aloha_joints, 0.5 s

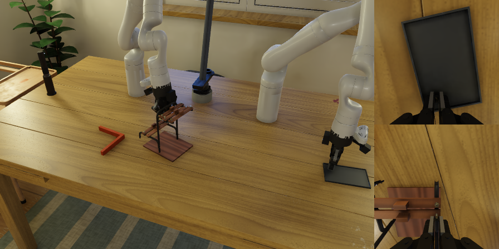R joints 63 29 27 119 -36 32 -117, 345 -30 96, 5 16 -99, -95 30 0, 6. L joints 99 -47 134 119 56 39 -88, 326 608 29, 0 0 -100, 100 -10 0, 6. Camera 1344 449 814, -77 -30 -57, -36 93 -1
[1.729, -0.814, 2.339, 2.084, 0.976, 0.679, -1.537, 0.07, 1.094, 0.500, 0.475, 2.080, -0.624, 0.560, -2.040, 0.07]

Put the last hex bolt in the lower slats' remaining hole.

[1.723, -0.817, 2.331, 2.070, 0.967, 0.692, -1.522, 0.00, 1.073, 0.506, 0.456, 2.086, -0.645, 0.547, -2.015, 0.00]
